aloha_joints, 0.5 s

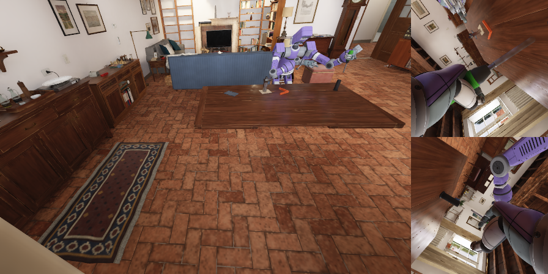R joints 81 19 -66 133 1 -56 -37, 472 132 993, 97 23 -7, -23 97 2, 26, tips 15 19 125, 15 75 125, 6 44 74, -10 40 66. L joints 88 42 8 76 91 -84 -132, 655 365 1104, 98 -16 -14, 18 97 13, 0, tips 14 -39 123, 17 -47 124, 6 -40 76, -10 -38 73. Torso joints 317. Base. Camera 2594 -934 1571, -80 -9 -59, -7 100 -5
[1.533, 0.725, 0.140, 1.323, 1.583, -1.472, -2.299, 0.00, 0.014, -0.039, 0.123, 0.017, -0.047, 0.124, 0.006, -0.040, 0.076, -0.010, -0.038, 0.073, 1.411, 0.338, -1.146, 2.330, 0.009, -0.976, -0.649, 0.27, 0.015, 0.019, 0.125, 0.015, 0.075, 0.125, 0.006, 0.044, 0.074, -0.010, 0.040, 0.066, 0.317, 0.000, 0.000, 0.000]

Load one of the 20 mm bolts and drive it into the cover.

[1.538, 0.727, 0.136, 1.322, 1.582, -1.475, -2.292, 0.00, 0.021, -0.065, 0.111, 0.023, -0.024, 0.112, 0.006, -0.041, 0.072, -0.010, -0.041, 0.066, 1.412, 0.338, -1.146, 2.331, 0.010, -0.976, -0.650, 0.74, 0.015, -0.012, 0.124, 0.015, 0.106, 0.124, 0.006, 0.044, 0.074, -0.010, 0.040, 0.066, 0.317, 0.000, 0.000, 0.000]
